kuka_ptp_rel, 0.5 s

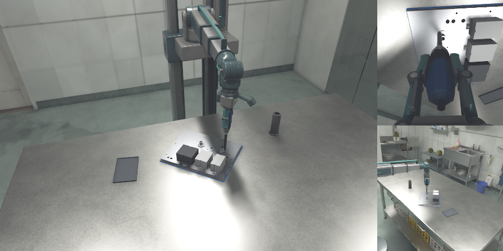R joints 6 88 129 129 -3 -87 -55, 765 -88 166, 1 -5 -100, 75 -66 4, 30. Torso joints 690. Base. Camera 1682 -464 831, -80 19 -57, 25 97 -4

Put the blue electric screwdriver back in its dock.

GRIP(19.9)
